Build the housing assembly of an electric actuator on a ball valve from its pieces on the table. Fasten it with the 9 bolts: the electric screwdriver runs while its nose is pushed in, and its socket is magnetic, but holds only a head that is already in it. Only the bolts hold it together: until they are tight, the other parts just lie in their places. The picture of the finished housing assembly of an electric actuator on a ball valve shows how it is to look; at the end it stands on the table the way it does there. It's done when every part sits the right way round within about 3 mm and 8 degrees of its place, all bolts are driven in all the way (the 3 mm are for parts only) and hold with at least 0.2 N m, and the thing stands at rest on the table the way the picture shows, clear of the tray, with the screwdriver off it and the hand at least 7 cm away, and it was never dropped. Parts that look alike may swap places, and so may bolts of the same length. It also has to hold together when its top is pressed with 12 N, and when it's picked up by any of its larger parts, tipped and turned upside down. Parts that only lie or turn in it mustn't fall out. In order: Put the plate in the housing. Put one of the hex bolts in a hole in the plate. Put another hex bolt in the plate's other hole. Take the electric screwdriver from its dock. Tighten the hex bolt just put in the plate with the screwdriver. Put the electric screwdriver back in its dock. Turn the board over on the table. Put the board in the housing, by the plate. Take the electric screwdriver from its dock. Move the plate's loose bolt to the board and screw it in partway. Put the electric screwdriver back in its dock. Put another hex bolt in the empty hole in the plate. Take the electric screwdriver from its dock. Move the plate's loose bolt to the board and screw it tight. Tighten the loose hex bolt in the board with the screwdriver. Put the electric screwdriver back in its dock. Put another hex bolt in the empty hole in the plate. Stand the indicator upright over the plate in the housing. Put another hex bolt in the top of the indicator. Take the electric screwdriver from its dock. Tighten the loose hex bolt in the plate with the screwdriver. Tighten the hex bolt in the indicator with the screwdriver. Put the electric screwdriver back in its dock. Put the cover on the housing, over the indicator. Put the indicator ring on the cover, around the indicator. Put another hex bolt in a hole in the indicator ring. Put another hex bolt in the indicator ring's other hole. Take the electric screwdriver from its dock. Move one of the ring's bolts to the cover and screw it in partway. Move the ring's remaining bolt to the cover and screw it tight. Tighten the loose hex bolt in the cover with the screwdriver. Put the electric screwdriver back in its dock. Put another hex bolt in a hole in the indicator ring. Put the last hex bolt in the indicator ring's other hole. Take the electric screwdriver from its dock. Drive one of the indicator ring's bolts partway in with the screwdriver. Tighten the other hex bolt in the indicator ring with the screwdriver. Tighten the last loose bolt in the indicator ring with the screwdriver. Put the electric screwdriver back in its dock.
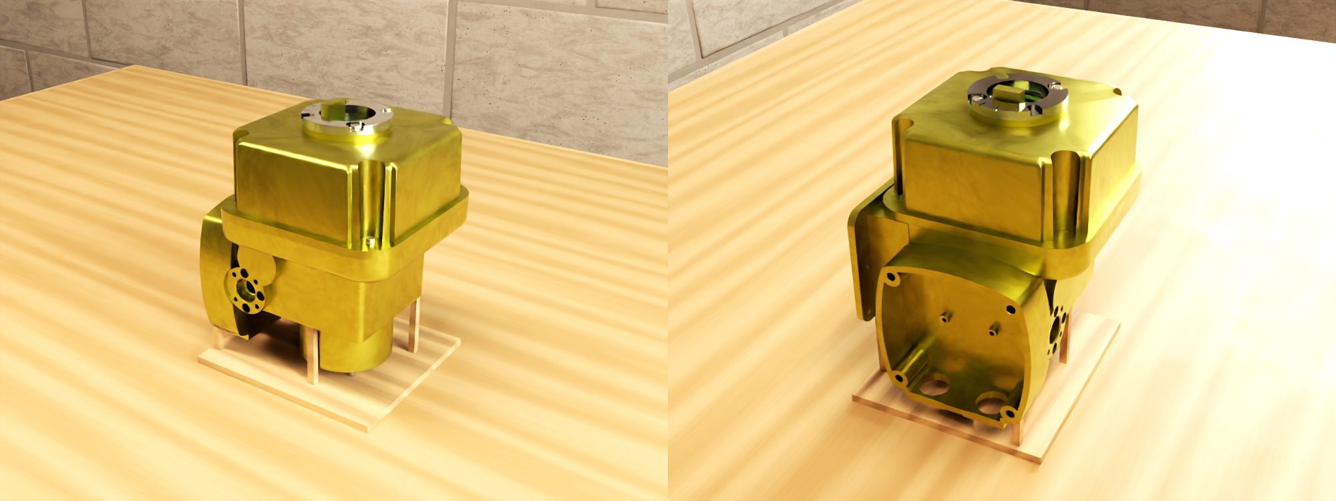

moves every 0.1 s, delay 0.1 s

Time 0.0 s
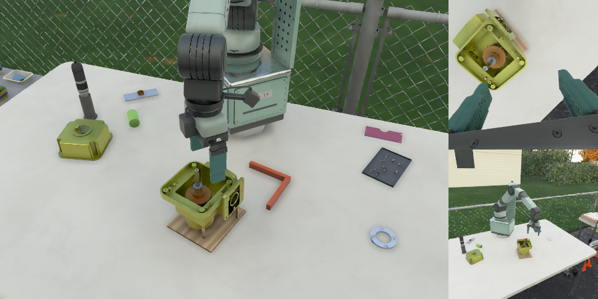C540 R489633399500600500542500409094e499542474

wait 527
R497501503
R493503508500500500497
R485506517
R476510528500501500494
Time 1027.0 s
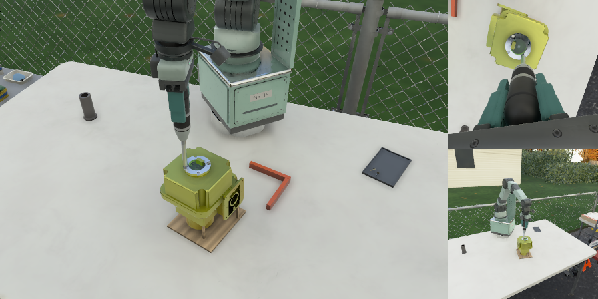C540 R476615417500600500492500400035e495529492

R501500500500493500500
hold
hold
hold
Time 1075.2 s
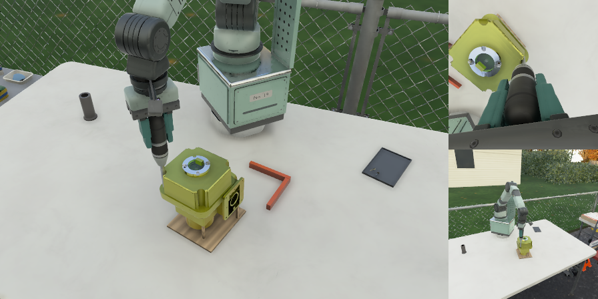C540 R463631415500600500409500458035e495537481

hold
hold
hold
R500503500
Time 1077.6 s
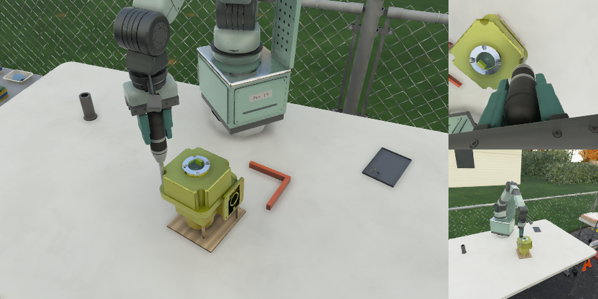C540 R463626415500600500409500458035e496536482

R498475500
R499481500
R500490500
hold
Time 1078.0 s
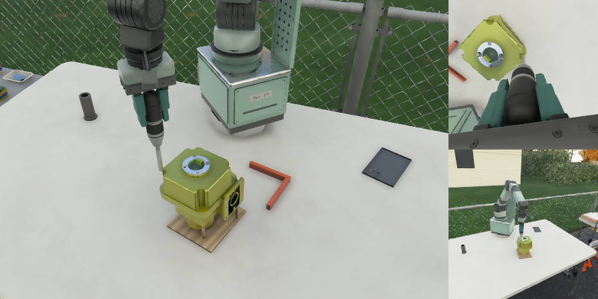C540 R462616414499600500409500458035e497533485

hold
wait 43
R500497500
R502491500
R507484502
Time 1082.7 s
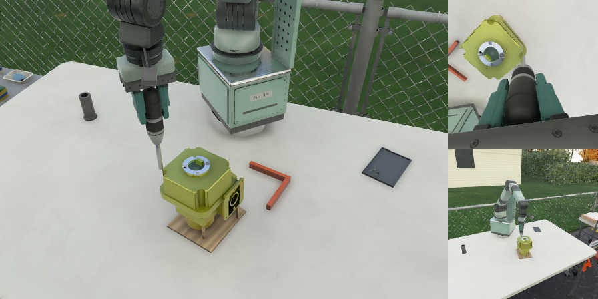C540 R462615414500600500409500458035e497533485

R517476504
R528473506
R539481509
R546491512
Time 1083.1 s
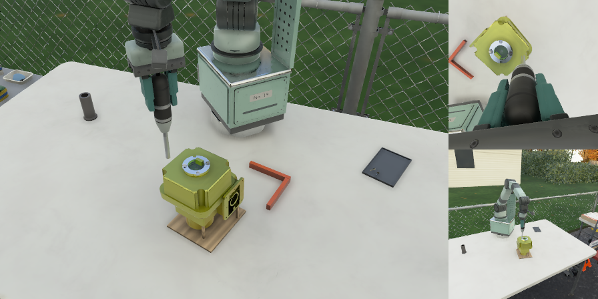C540 R469607416499600500409500458035e500530489

R543500511
R534504509
R520508505
R510509502
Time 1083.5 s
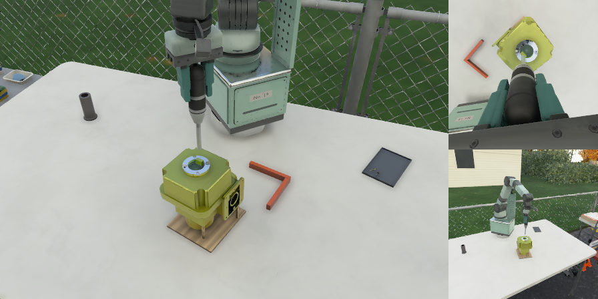C540 R486606420499600500409499458035e506525496

hold
R501501500
R500499500
hold
hold
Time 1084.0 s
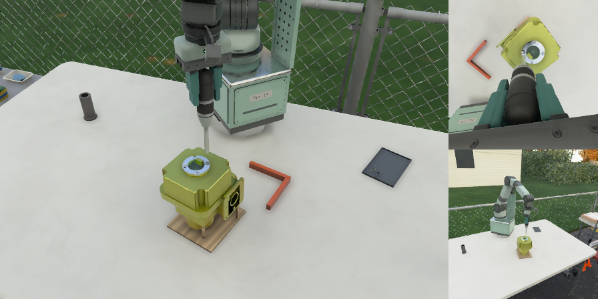C540 R488608421500600500409500458035e507525496

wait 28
R500501500
R501503499
R502507498
R503510497
R502510497
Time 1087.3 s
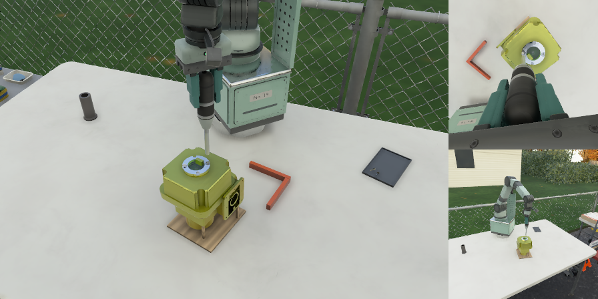C540 R489610420500600500409500458035e507526496

R502508498
R501505499
R500503499
hold
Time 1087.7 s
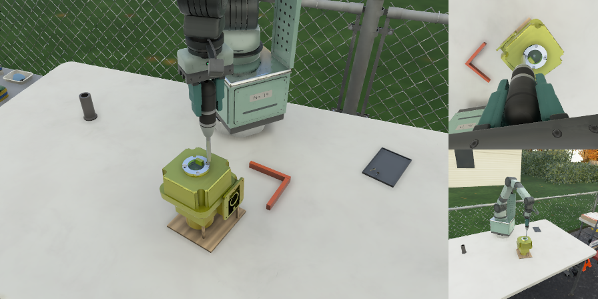C540 R490614419500600500409500458035e508527494

hold
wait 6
R500500500
hold
R500500500
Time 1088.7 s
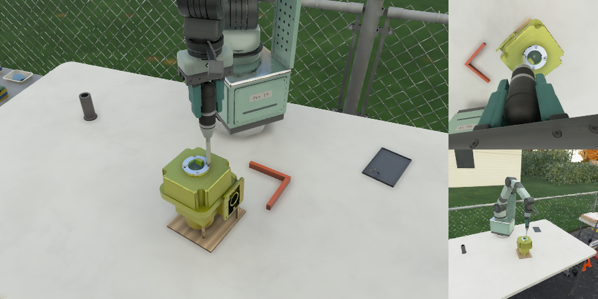C540 R489615419500600500409500458035e507527493

R500500500
R500501500
hold
R500500500
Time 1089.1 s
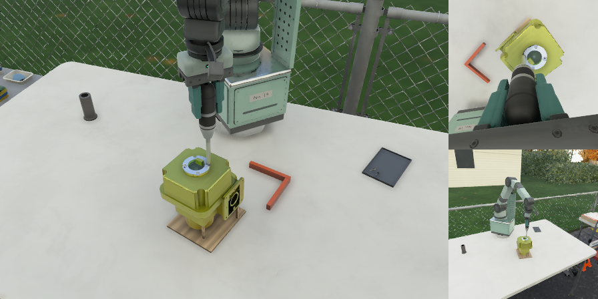C540 R489615419499600500409500458035e507527493

R500500500500498500500
R498500501500492500500
R498500501500487500500
R498500500500485500500
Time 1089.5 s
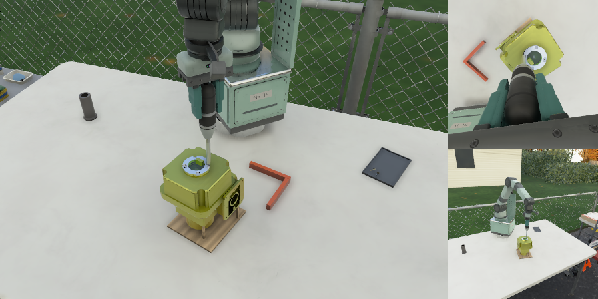C540 R489615419499600500413500451035e507527493

R500499499500484500500
R500499499500484500500
R501500500500484500500
R501500500499484500500
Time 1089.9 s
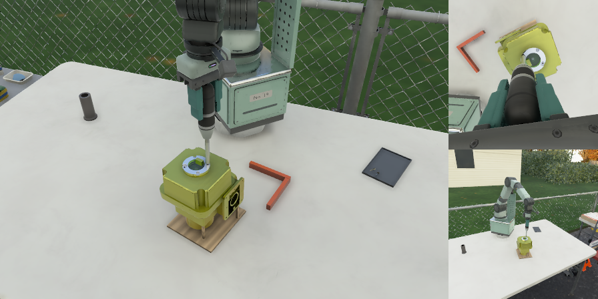C540 R489615419500600500426500433035e506527493

R501500500499484500500
R501500500500485499500
R501500501500484499500
R500500501500484499500
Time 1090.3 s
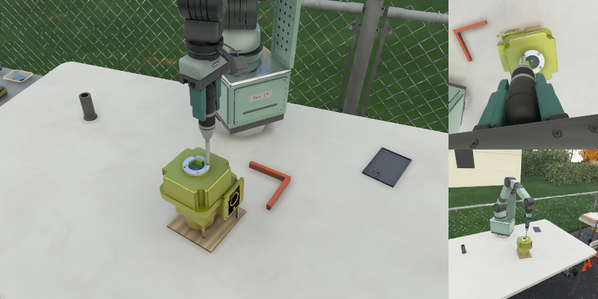C540 R489615419499600500443500418035e505527494

R500500501500484499500
R499499500500485499500
R499500500500485500500
R500500500500484500500
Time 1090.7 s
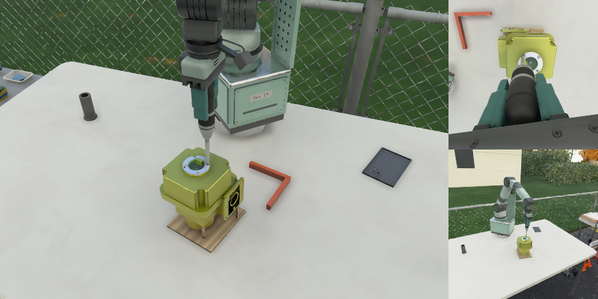C540 R489615420500600500463499407035e503526494

R500499499500484500500
R500500500500485500500
R501500500500484500500
R500500500500484500500
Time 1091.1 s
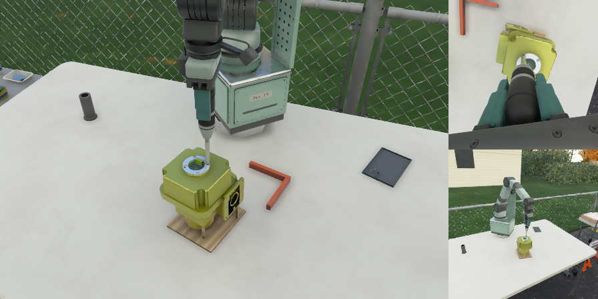C540 R489615420499600500485500401035e502527494

R500500500500487500500
R500500500500493500500
hold
hold
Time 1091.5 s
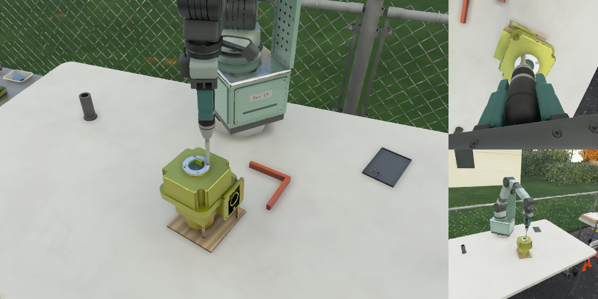C540 R489615420499600500501500400035e502526494

hold
Re495500500
hold
hold
hold
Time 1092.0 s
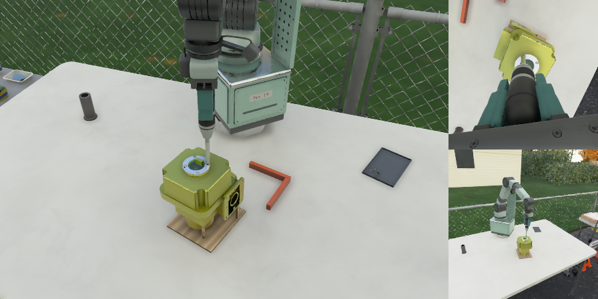C540 R489615420499600500500500400035e500526495

R500499500
hold
R500497500
R500496500
R500495500
R500496500
hold
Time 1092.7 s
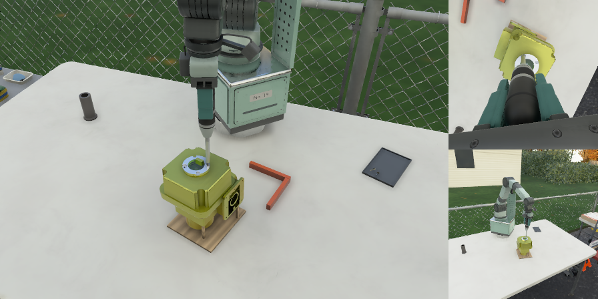C540 R489614420499600500500500400035e500526495

R500498500
hold
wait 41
R500498500
R501494500
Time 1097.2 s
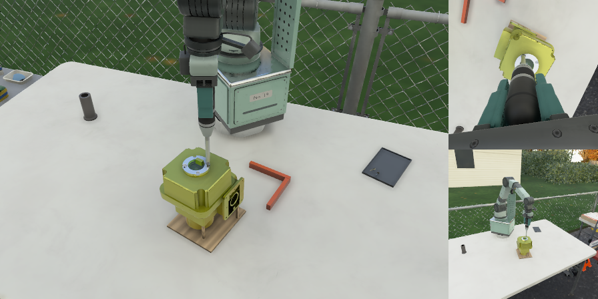C540 R489614420499600500500500400035e500526495

R501489500500502500500
R503491501500508500500
R505496501500515500500
R508500501500518500500
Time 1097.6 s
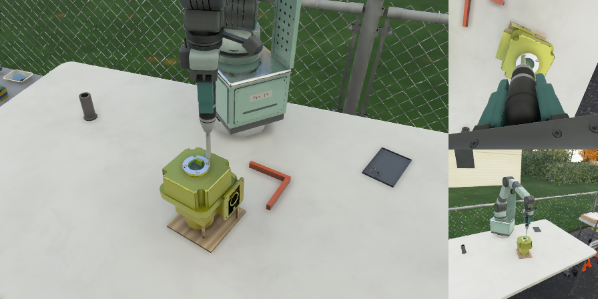C540 R490611420499600500493500400035e501526496

R508500501500519500500
R508499501500519499500
R507499501500519499500
R508500501500520500500
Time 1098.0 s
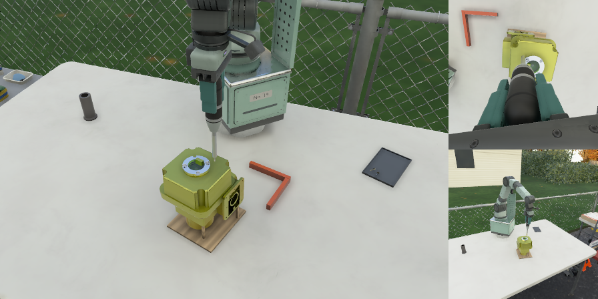C540 R493611420500600500466500406035e503525496

R508500501500520501500
R508499501500519500500
R507499502500519500500
R507499502500520500500
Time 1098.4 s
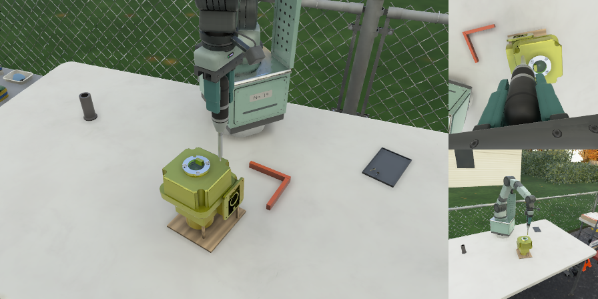C540 R496612421500600500441500419035e505525497

R508499501500520500500
R508500501500520500500
R507500502500519500500
R507500501500517500500
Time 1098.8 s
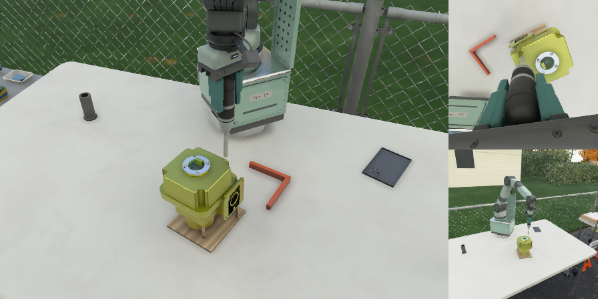C540 R499612421500600500420500440035e507525497

R506500501500515500500
R505500501500511500500
R503499501500507500500
R501499500500504500500
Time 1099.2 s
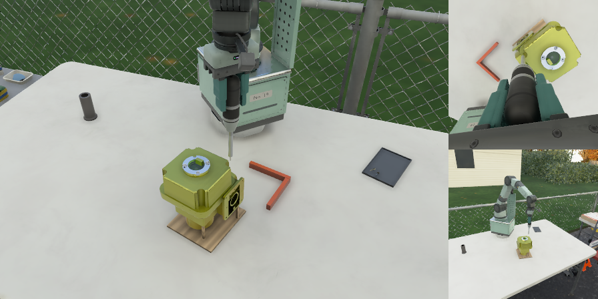C540 R502612422500600500410500456035e509525498

hold
R500499500
hold
hold
hold
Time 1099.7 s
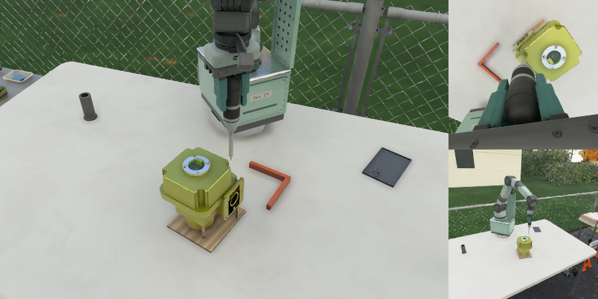C540 R502612422500600500409500459035e509525498

hold
hold
hold
hold
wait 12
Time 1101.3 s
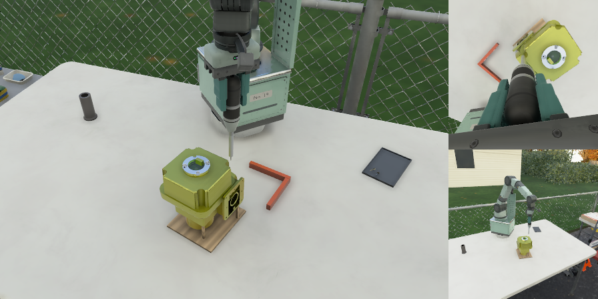C540 R502612422500600500409500458035e509525498

hold
hold
hold
hold
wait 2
